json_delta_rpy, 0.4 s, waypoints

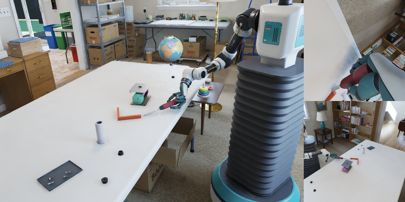R 446 -347 46, 91 -26 -31, 4 81 -58, 23, tips 17 31 123, 23 68 125, 7 69 124, -10 43 56, -22 42 51. Base. Camera 1282 652 682, -52 -74 -43, -81 59 -4

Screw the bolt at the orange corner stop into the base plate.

{"arm": {"position": {"x": 10.1, "y": -4.5, "z": 0.8}, "rotation": {"roll": 0.0, "pitch": -0.1, "yaw": 0.0}, "grip": 0.08, "thumb": {"thumb_x": -1.4, "thumb_y": 16.2, "thumb_z": -5.2}, "index": {"index_x": -0.8, "index_y": -6.8, "index_z": -1.6}, "middle": {"middle_x": -0.4, "middle_y": -13.0, "middle_z": -4.9}, "ring": {"ring_x": -0.1, "ring_y": 0.3, "ring_z": -0.2}, "little": {"little_x": 0.7, "little_y": -0.8, "little_z": 0.3}}, "base": {"forward": -0.2, "left": -0.1, "turn_left": 0.0}}
